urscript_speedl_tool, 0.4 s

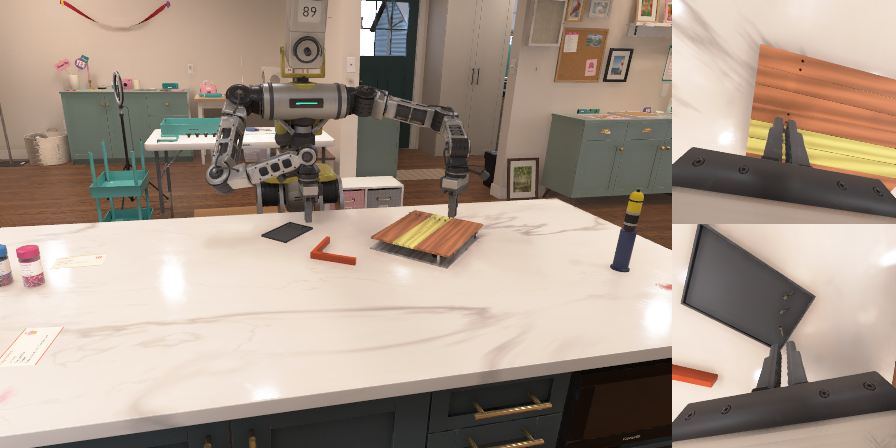R -81 522 1498, 0 100 1, -20 -1 98, 9. L 381 487 1470, 0 100 -1, -54 0 -84, 6. Base. Camera 559, 1 34 94, 100 -2 0

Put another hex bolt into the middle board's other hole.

speedl(in_tool([0.002, -0.002, 0.010, 0.00, 0.00, 0.01]), a=5) # right
rq_move(233) # right
speedl(in_tool([0.000, 0.000, 0.000, 0.00, 0.00, 0.00]), a=5) # left
rq_move(255) # left
set_base([0.000, 0.000, 0.000])
